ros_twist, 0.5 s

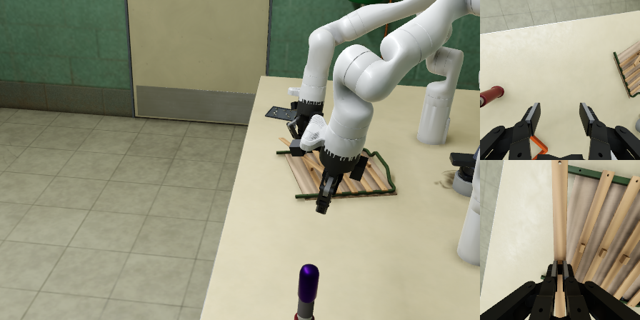R 511 14 111, 8 14 -99, -87 -47 -14, 7. L 464 535 267, 10 -28 -95, -26 -93 25, 60. Camera 543 1535 884, 9 -87 -48, -99 -12 3

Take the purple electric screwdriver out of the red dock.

right_twist: {linear: {x: 0.024, y: -0.014, z: -0.074}, angular: {x: -0.22, y: 0.17, z: -0.41}}
right_gripper: {position: 0.000}
left_twist: {linear: {x: 0.036, y: 0.225, z: 0.031}, angular: {x: 0.27, y: -0.11, z: -0.10}}
left_gripper: {position: 0.060}
